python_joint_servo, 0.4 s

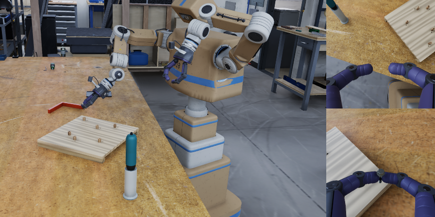R joints 103 8 -122 84 -46 -38 -91, 618 -119 833, 79 2 -61, -17 -96 -24, 2, tips 0 -10 130, 0 9 130. L joints 156 49 -116 122 -77 15 -110, 428 322 1058, 53 0 -85, 0 -100 0, 23, tips 0 20 130, 0 -19 131. Torso joints 390. Base. Camera 1189 1386 1440, -53 -77 -35, -83 55 5
right.servo_j([1.791, 0.133, -2.122, 1.460, -0.799, -0.669, -1.581])
right.gripper.move(0.002)
right.move_thumb(0.000, -0.010, 0.130)
right.move_index(0.000, 0.009, 0.130)
left.servo_j([2.717, 0.855, -2.032, 2.121, -1.352, 0.257, -1.925])
left.gripper.move(0.023)
left.move_thumb(0.000, 0.020, 0.130)
left.move_index(0.000, -0.019, 0.131)
torso.move(0.390)
base.move(0.000, 0.000, 0.000)

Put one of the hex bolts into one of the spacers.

right.servo_j([1.745, -0.093, -2.224, 1.241, -0.753, -0.727, -1.773])
right.gripper.move(0.000)
right.move_thumb(0.000, -0.008, 0.129)
right.move_index(0.000, 0.007, 0.130)
left.servo_j([2.716, 0.854, -2.032, 2.123, -1.350, 0.256, -1.922])
torso.move(0.389)
